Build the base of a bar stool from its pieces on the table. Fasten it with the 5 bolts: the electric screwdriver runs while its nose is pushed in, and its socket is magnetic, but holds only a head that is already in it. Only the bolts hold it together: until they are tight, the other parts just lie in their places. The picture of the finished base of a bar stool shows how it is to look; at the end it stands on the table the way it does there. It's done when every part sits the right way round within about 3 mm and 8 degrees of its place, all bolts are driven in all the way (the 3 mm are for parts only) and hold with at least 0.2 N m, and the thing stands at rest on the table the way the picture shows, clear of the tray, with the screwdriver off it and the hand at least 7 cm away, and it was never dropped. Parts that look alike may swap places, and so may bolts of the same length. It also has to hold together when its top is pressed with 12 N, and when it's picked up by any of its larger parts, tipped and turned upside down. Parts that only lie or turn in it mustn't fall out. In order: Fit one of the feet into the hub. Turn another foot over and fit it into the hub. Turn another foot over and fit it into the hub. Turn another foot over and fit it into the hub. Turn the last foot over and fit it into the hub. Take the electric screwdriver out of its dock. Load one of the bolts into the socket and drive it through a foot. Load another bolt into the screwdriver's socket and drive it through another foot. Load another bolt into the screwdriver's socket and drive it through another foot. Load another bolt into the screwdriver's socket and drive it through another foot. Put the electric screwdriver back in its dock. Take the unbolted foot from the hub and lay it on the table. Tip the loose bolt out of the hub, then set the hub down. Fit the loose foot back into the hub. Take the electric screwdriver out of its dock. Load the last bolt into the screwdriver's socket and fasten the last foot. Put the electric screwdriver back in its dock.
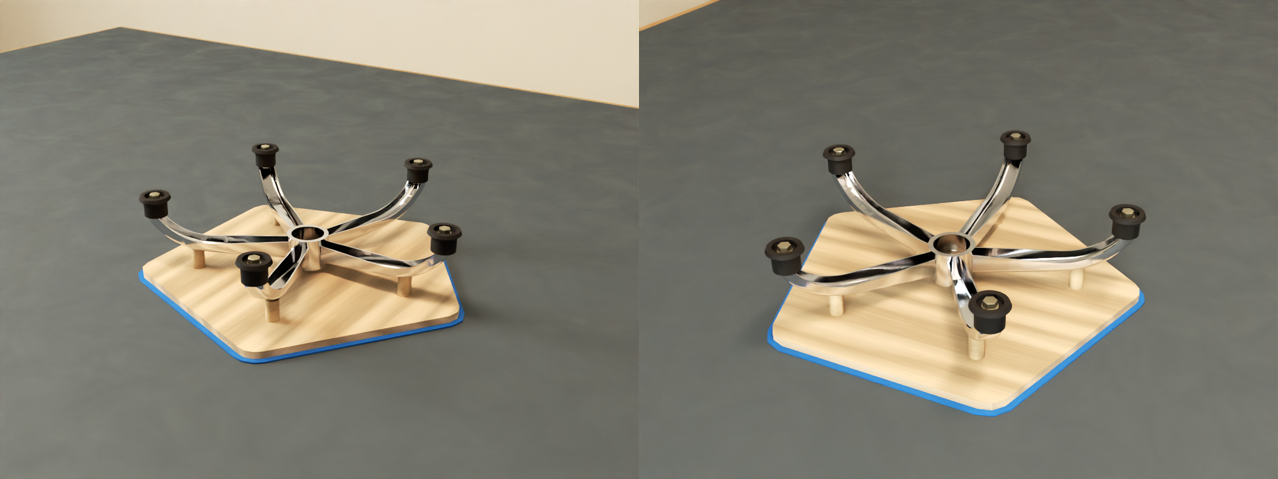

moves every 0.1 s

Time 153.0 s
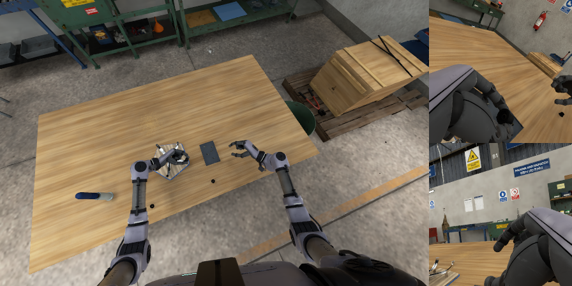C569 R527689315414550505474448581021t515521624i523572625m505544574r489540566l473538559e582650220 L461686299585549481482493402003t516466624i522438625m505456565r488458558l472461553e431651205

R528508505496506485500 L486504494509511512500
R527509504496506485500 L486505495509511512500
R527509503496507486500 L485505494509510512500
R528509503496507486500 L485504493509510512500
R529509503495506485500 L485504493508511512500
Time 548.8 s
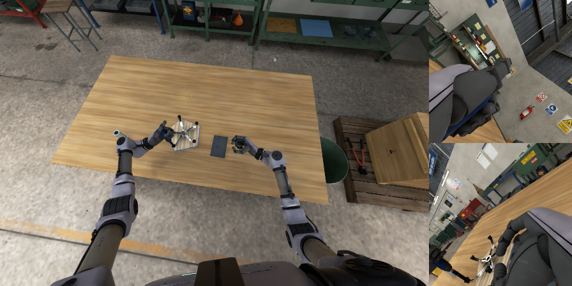C569 R526676315402517491491505600001t515534608i522558610m505543574r489540566l473538559e582646216 L454657321597490477479518404000t566406579i521459573m505461573r489464571l472456573e422633239

hold
hold
hold
hold
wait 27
R501501500500501499500 L499501499
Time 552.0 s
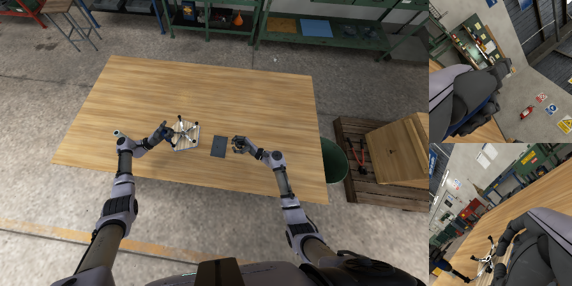C569 R526676315402517491492505600001t515534608i522558610m505543574r489540566l473538559e582646216 L454657321597490477479518404000t566406579i521459573m505461573r489464571l472456573e422633239

R503502501499502497500 L499499499
R506505501497503494500 L500495498
R509508502496505491500 L502491497501500499500
R512510503495507487500 L507485495502501498500
R514511505494509485500 L514483492503502497500
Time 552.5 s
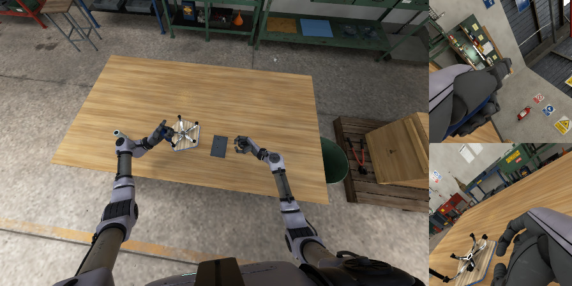C569 R530680316405532498502512599001t515534608i522558610m505543574r489540566l473538559e581647213 L456652320596488476479520404000t566406579i521459573m505461573r489464571l472456573e422635236

R516511505494509484500 L523485486505503495500
R517511506494509484500 L529487482507503493500
R516511507494509484500 L532489480508504492500
R514512507494510484500 L533490480508504492500
R513512507494510484500 L534491481508504493500
